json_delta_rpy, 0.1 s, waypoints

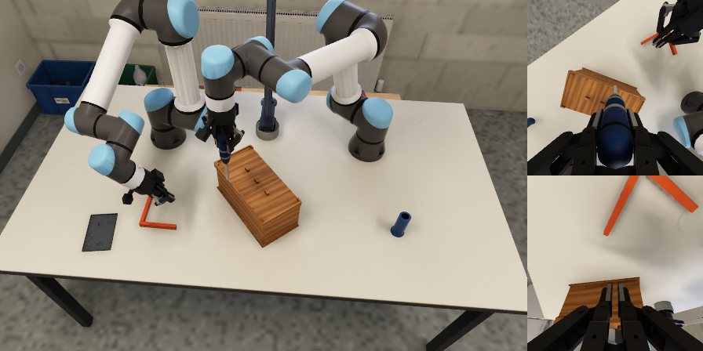R 483 -293 165, -21 44 -87, -89 -45 -1, 7. L 436 -97 385, 1 -1 -100, -50 -86 1, 34. Camera 1195 72 1197, -62 -5 -78, -8 100 0

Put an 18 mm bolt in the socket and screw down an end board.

{"right": {"position": {"x": 4.5, "y": -64.2, "z": -30.9}, "rotation": {"roll": -12.1, "pitch": -6.0, "yaw": 2.1}, "grip": 0.09}, "left": {"position": {"x": -19.1, "y": 51.5, "z": -8.2}, "rotation": {"roll": 0.2, "pitch": -0.1, "yaw": -1.9}, "grip": 0.28}}
